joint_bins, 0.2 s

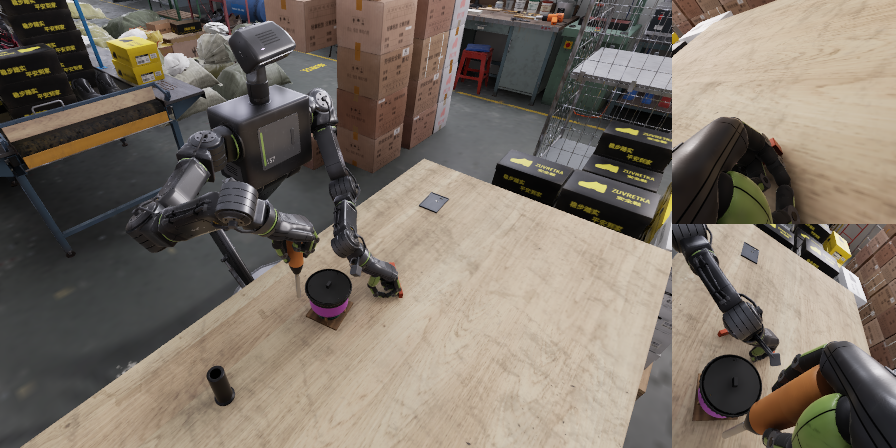R joints 82 58 -52 83 110 -95 -43, 481 -298 307, -2 2 -100, 27 96 1, 28, tips 14 26 124, 24 70 125, 6 68 125, -10 43 56, -22 42 51. L joints 42 -14 -49 61 -20 -90 96, 574 -42 -2, 21 -8 -97, -70 -71 -9, 0, tips 18 -39 107, 19 -52 109, 6 -43 74, -10 -40 66, -21 -39 60. Torso joints 376. Base. Camera 950 -672 884, -52 57 -64, 74 67 -1

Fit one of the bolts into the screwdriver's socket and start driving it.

128 128 128 128 128 128 128 33 128 128 128 128 128 128 128 128 128 128 128 128 128 128 128 128 128 128 127 128 129 128 0 128 125 128 128 128 128 128 128 128 128 128 128 128 128 128 128 128 128 128
